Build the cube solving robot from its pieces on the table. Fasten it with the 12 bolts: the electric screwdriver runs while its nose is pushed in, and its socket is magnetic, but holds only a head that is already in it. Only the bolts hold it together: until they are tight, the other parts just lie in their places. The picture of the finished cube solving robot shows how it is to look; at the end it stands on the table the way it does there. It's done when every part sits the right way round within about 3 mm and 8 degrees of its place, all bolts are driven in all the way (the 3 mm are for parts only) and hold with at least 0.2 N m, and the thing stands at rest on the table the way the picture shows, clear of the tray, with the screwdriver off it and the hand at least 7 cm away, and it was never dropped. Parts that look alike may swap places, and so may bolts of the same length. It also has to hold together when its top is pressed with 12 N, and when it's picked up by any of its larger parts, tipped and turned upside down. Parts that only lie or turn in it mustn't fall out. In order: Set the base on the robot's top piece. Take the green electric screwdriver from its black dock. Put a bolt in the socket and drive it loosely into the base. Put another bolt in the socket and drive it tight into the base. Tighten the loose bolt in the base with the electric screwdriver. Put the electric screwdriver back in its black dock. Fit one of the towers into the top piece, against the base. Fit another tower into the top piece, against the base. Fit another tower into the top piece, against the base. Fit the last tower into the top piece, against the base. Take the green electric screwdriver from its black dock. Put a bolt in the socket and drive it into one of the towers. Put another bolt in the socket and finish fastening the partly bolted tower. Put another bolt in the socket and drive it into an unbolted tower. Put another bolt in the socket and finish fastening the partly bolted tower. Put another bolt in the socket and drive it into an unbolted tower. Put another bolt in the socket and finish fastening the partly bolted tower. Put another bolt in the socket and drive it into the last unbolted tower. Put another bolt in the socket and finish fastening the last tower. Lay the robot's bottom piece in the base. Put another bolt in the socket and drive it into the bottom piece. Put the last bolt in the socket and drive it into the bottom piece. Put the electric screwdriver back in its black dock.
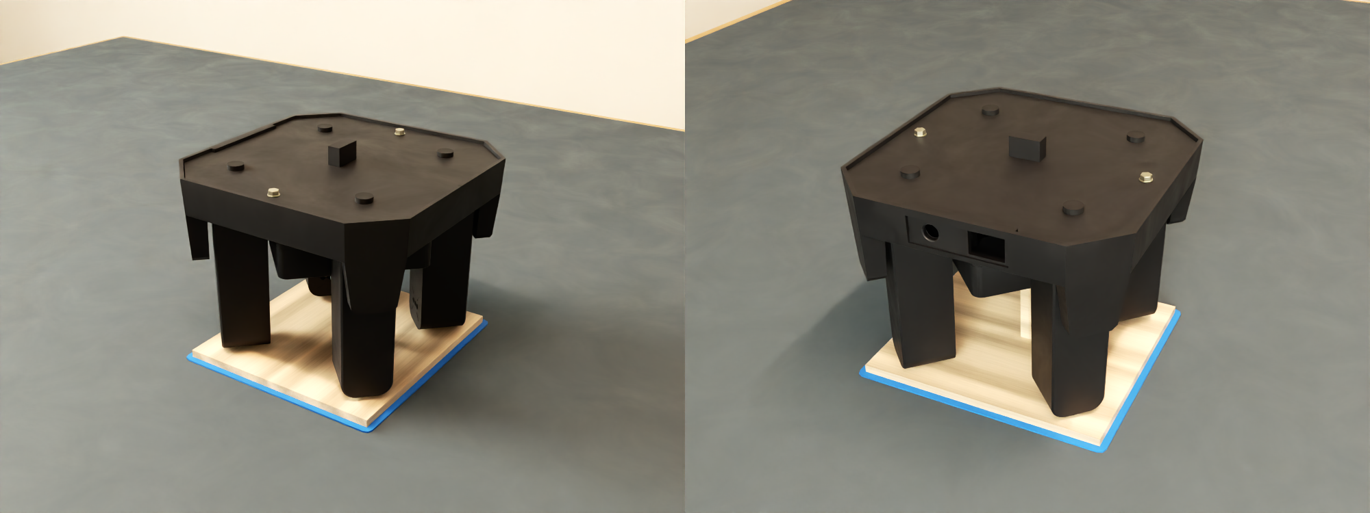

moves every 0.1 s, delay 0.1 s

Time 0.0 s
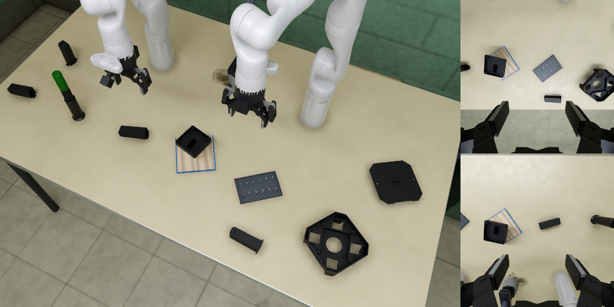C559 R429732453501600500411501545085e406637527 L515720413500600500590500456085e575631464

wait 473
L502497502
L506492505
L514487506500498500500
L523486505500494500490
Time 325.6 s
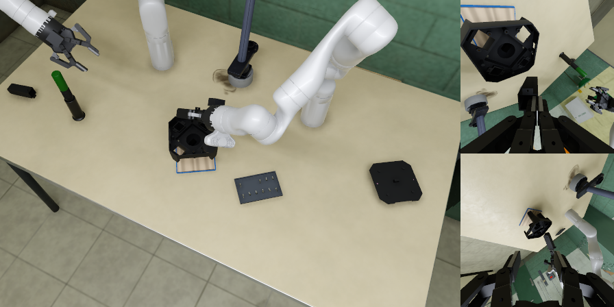C559 R391725477566572476568457559054e392640547 L477739433449568552416447487001e575643428

R451506519495481526500 L506501500473516491500
R451506519497480525500 L507503499475517489500
R450508519499479525500 L506505498476518488500
R449511520500479524500 L504506498477518488500
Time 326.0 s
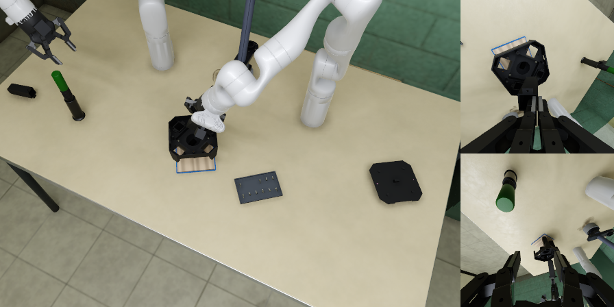C559 R370728486541590486559486579054e394639548 L480740433470590531412462527001e568638441

R451512519501480522500 L504507499478519487500
R452514518501483519500 L503509499480518486500
R453516517501488514500 L502512500485515488500
R453519517502492509500 L502515501489511490500
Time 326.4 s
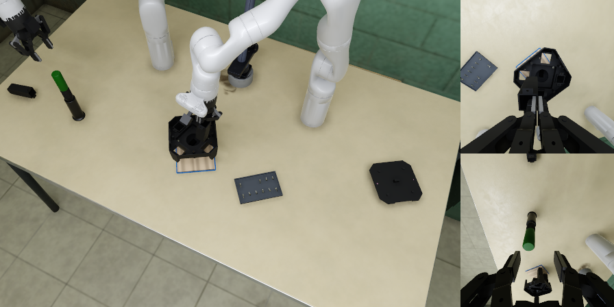C559 R349733494516599494538500593054e394639549 L481743432493600507419490558001e557639445

R453519516501496505500 L502516500494506494500
R453520515501499502496 L500514501497503497500
R454522517500500501500 L501511500
R458525516 L500506501
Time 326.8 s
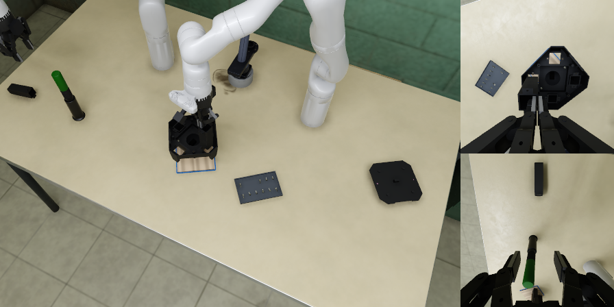C559 R327743501511599495533501594050e380646549 L481749432501600499424502565001e553640445

R459527516500500501500
R462530514 L500501500
R463533514e468525505
R465536514
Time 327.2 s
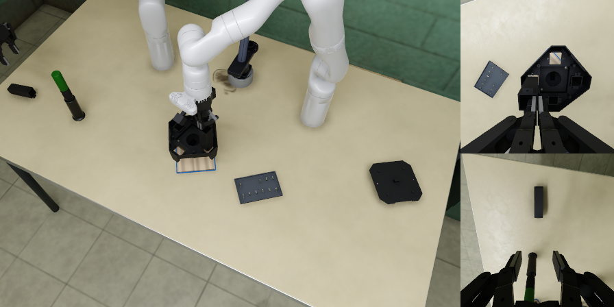C559 R311753507511599496533501594050e367656551 L482750432501600499424502564001e553640445

R470539512
R474541510
R477544509
R481544508
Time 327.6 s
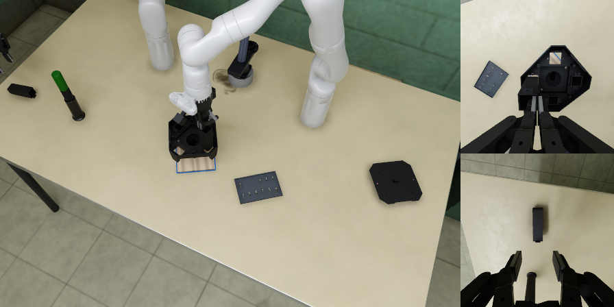C559 R299771512511599496533501594050e355668551 L482750432501600499424502564001e553640445

R487542505
R492537502
R496527501
R499517500
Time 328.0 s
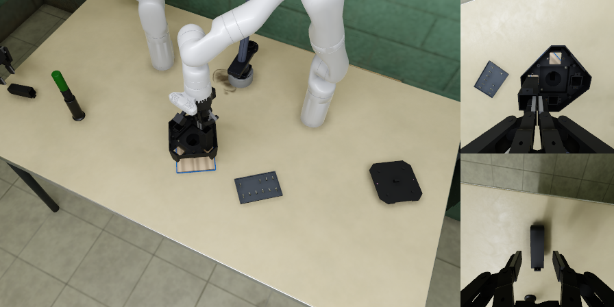C559 R293788515511599496533501594050e348677551 L482750432501600499424502564001e553640445

R500508499
hold
hold
hold
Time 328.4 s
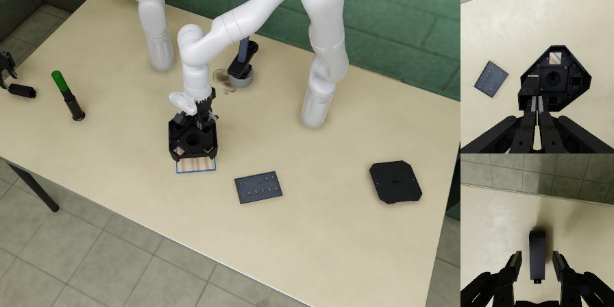C559 R293791514510599496533501594050e348677551 L482750432501600499424502564001e552640445

hold
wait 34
L500501500
hold
L501502501
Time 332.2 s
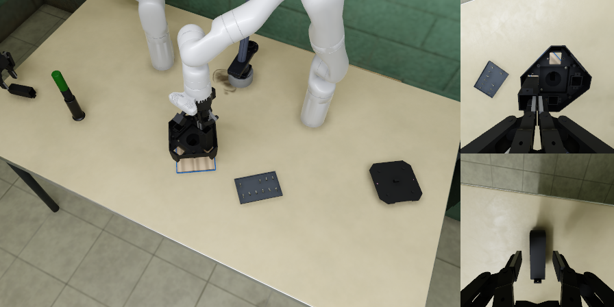C559 R293791514510599495533501594050e348677551 L482750432501600499424502564001e552640445

L501503501
L500504501
L500505500
L500505500
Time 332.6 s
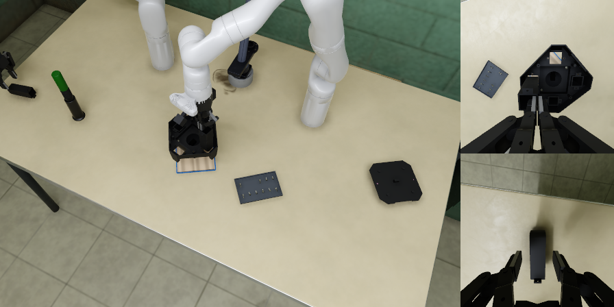C559 R293791514510599495533501594050e348677551 L482752433501600499424502565001e552640445

L500503500
L500501500
hold
hold
hold
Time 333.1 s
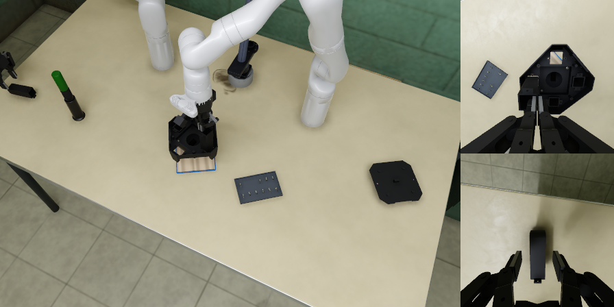C559 R293791514510599495533501594050e348677551 L482753432501600499424502564001e552641445

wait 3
L500501500
L500504500
L500509500e499503494
L500516500
L501522499
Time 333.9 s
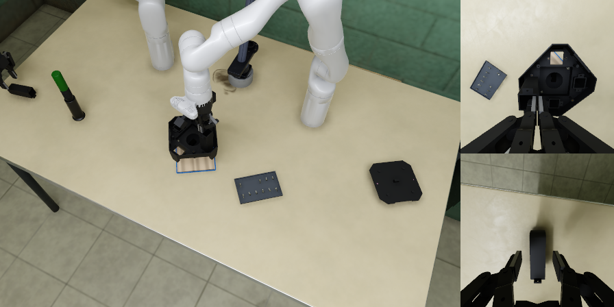C559 R293791514510599495533501594050e348677551 L482757432501600499424502564001e551642442

L500526500
L500527501
L500526500
L500525500
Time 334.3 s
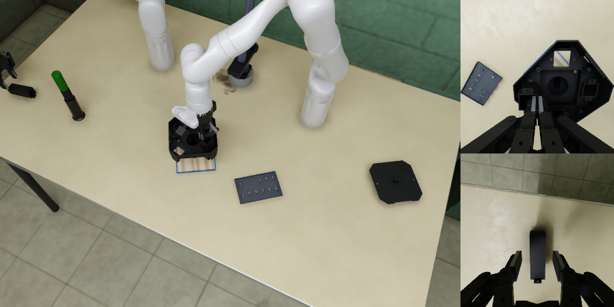C559 R293791514510599495533501594050e348677551 L482769432501600499424502565001e546645439

L500522500
L500517500
L500510500
L500504500
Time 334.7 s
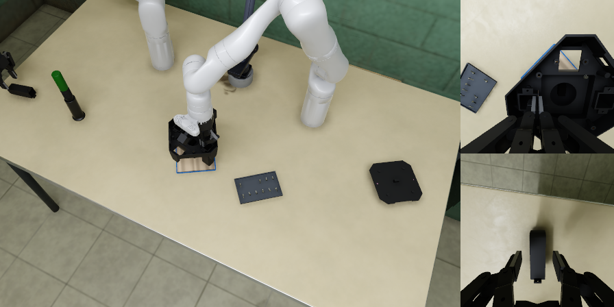C559 R293791514510599495533501594050e348677551 L482776432501600499424502564001e542647438

L500501500
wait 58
L500500500500500500514
R500501500 L500500500500500500504
R500504500
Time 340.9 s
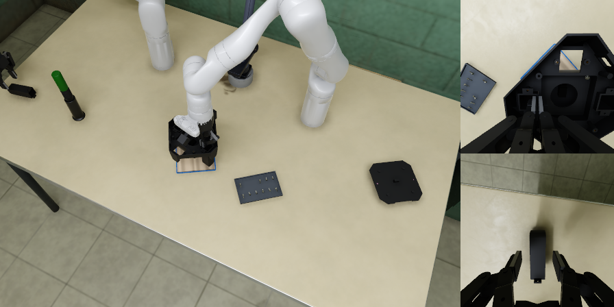C559 R293791514510599495533501594050e348677551 L482776432501600499424502565018e542647437

R501508500 L500499500
R502512500500500500496 L500495500
R501515500 L499490500
R502517500 L499486501
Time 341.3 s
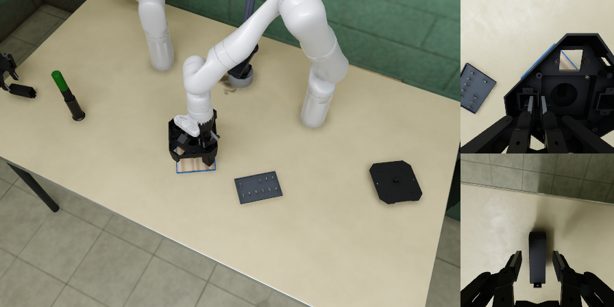C559 R294795514510599495533501594045e347679551 L482775432501600499424501564010e543647438

R502516499 L500487501
R501512499 L500489500
R501508500 L501494499
hold
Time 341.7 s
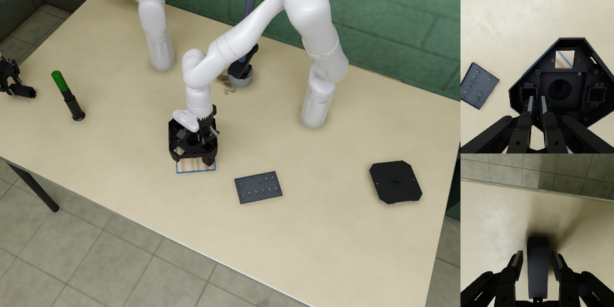C559 R294801514510599495533501594046e345681551 L482770433501600499424502565010e545645440

L500500500
R500500500500500500460
R500500500500500500460
R500500500500500500460
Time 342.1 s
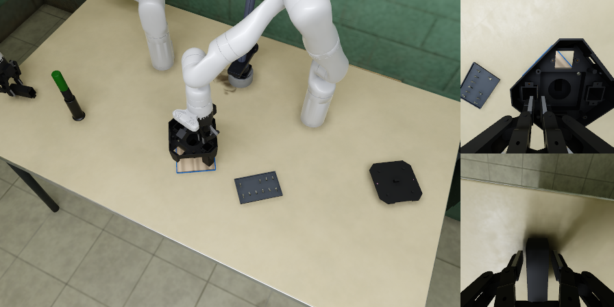C559 R295802514510599495533501594042e345681551 L482770433501600499424501565010e545645440

R500500500500500500468
hold
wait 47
R500497500
R500492499
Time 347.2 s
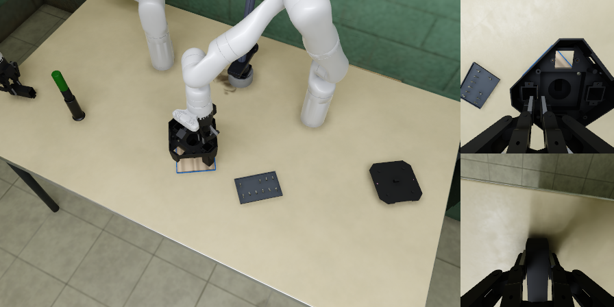C559 R295802514510599495533501594029e345681551 L482770433501600499424502565010e545645440

R498480496
R497470492
R497460486
R499454482
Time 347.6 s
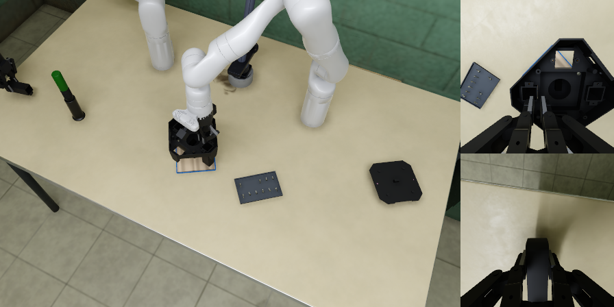C559 R294792512510599495533501594029e348677549 L482770433501600499424502565010e545645440

R503452478
R509455476
R515459475
R521459474
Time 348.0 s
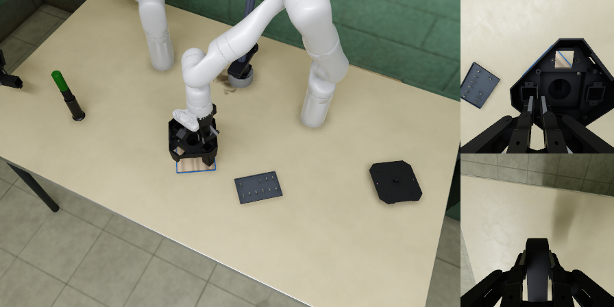C559 R296772502510599495533501594029e354669544 L482770433501600499424502565010e545645440

R527463473
R532467472
R536473472
R539476474
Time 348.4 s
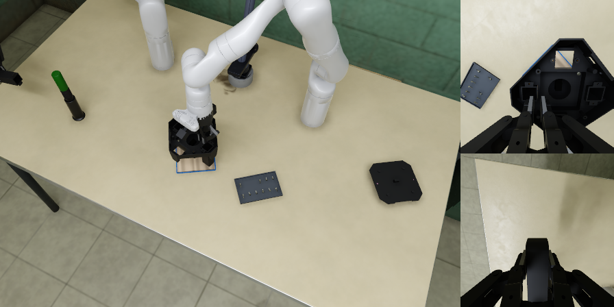C559 R308757491510599495533501594029e364659539 L482770433501600499424502565010e545645440

R542480475500500498500
R544482475500500496500
R546484475499499492500
R547485476498499490500
